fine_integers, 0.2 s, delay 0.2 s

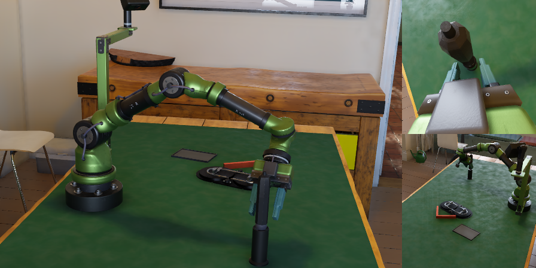R 506 -266 884, -16 -62 -77, -97 25 0, 48. Camera 494 -1532 1449, -11 95 -29, 99 12 3
50610,-26560,88368,15478,-20071,5582,4769

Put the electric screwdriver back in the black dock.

52156,-21576,90161,15487,-20068,5589,4770
